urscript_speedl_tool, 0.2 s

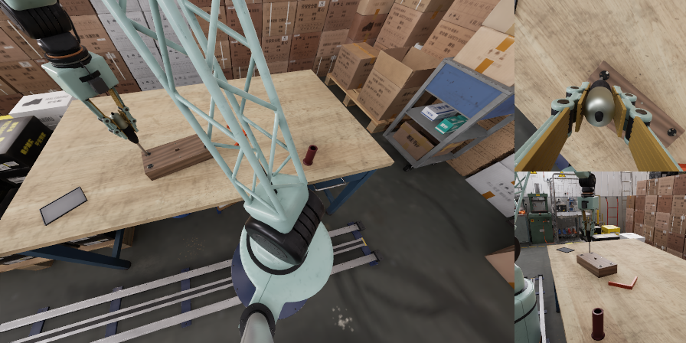R -501 447 506, -3 100 1, 50 1 86, 35. Base. Camera 668, 0 82 57, 100 0 0

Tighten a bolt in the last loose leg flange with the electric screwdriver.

speedl(in_tool([0.000, 0.000, 0.000, 0.00, 0.00, 0.00]), a=5)
rq_move(221)
set_base([0.000, 0.000, 0.00])
